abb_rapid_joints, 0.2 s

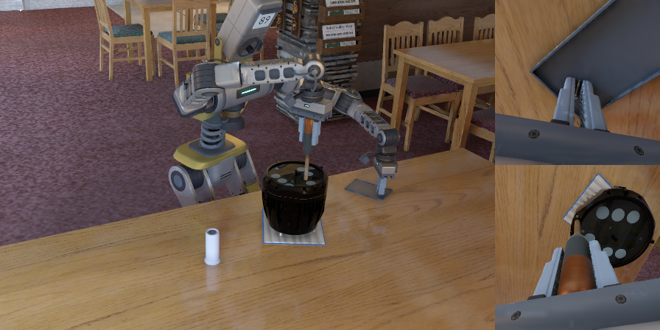R joints 126 28 -111 71 121 -97 125, 505 -175 351, 0 1 -100, -100 -8 0, 31. L joints 62 42 -69 75 70 -85 -104, 515 280 15, 0 0 -100, -72 69 0, 8. Torso joints 364. Base. Camera 1382 -1405 991, -60 67 -44, 74 68 2
T_ROB_R: MoveAbsJ [125.8,27.7,-110.9,71.1,120.7,-97.4,124.9], vmax, fine, tool0;
T_ROB_R: g_MoveTo 30.6;
T_ROB_L: MoveAbsJ [61.6,42.2,-69.5,75.5,69.9,-85.4,-103.6], vmax, fine, tool0;
T_ROB_L: g_MoveTo 8.4;
Set_torso [364.3];
Set_base [0.0,0.0,0.0];

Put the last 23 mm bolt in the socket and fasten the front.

T_ROB_R: MoveAbsJ [125.8,27.6,-110.9,70.9,120.7,-97.4,124.9], vmax, fine, tool0;
T_ROB_R: g_MoveTo 0.0;
T_ROB_L: MoveAbsJ [61.4,42.1,-69.5,75.2,69.8,-85.2,-103.8], vmax, fine, tool0;
T_ROB_L: g_MoveTo 9.2;
Set_base [-0.1,0.0,0.0];
